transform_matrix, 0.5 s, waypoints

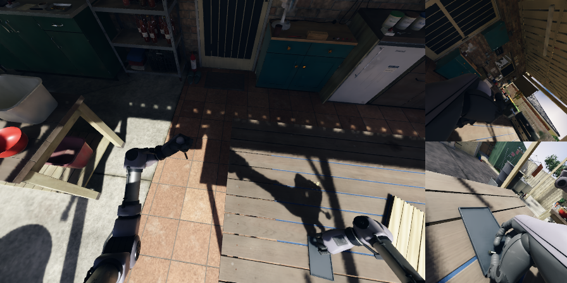R 165 -510 770, 0 0 -100, -36 93 0, 5, tips 16 32 108, 22 61 110, 5 44 74, -11 40 66, -27 38 60. L 517 73 1071, -35 -93 11, -94 34 -7, 0, tips 35 -63 103, 21 -37 69, 5 -36 68, -11 -33 63, -26 -33 57. Base. Head 0 60. Camera 227 0 1619, 50 0 -87, 0 -100 0
right matrix: -0.934 -0.357 0.002 0.165 -0.357 0.934 0.005 -0.510 -0.004 0.003 -1.000 0.770; gripper: 0.005; thumb: 0.016 0.032 0.108; index: 0.022 0.061 0.110; middle: 0.005 0.044 0.074; ring: -0.011 0.040 0.066; little: -0.027 0.038 0.060
left matrix: -0.025 -0.938 -0.345 0.517 0.127 0.340 -0.932 0.073 0.992 -0.067 0.110 1.071; gripper: 0.000; thumb: 0.035 -0.063 0.103; index: 0.021 -0.037 0.069; middle: 0.005 -0.036 0.068; ring: -0.011 -0.033 0.063; little: -0.026 -0.033 0.057
base: 0.000 0.000 0.000
head: -0.002 1.048

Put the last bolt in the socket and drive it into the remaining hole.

right matrix: -0.934 -0.357 0.003 0.164 -0.357 0.934 0.005 -0.510 -0.004 0.004 -1.000 0.764; middle: 0.005 0.044 0.075; ring: -0.011 0.040 0.067
left matrix: -0.028 -0.938 -0.346 0.518 0.122 0.340 -0.932 0.073 0.992 -0.068 0.105 1.071; thumb: 0.034 -0.065 0.102; index: 0.018 -0.045 0.057; middle: 0.010 -0.043 0.058; ring: -0.008 -0.044 0.055; little: -0.025 -0.042 0.049
